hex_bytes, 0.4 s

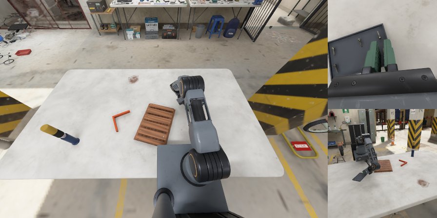R 196 696 480, 56 55 -62, -74 0 -67, 10. Base. Camera 733, 0 83 55, 100 0 0

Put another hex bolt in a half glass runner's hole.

7BD7FD833800800800E49800800800
